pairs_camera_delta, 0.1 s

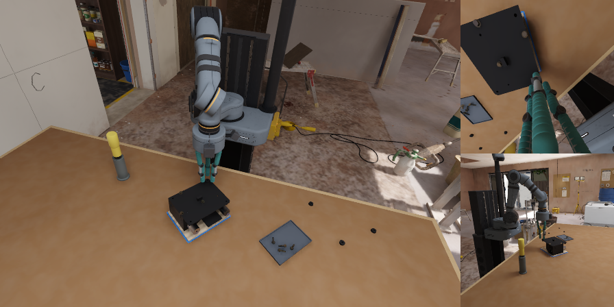R -79 80 848, -8 77 63, -90 -33 28, 24. Base. Camera 704, 8 -77 -63

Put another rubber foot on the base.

position x=+26 y=-12 z=-11 rotation rx=-0.2 ry=+2.1 rz=+1.6 grip=+4 | base forward=+0 left=+0 turn_left=+0.0
